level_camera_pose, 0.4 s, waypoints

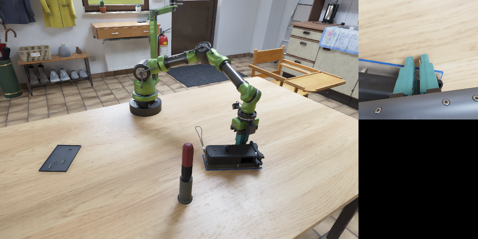R 266 553 734, 1 100 0, 90 -1 43, 12. Camera 584, 2 52 86, 100 -3 0
R567638434501600500590499543012

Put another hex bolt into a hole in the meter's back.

R567643434501600500590499543012
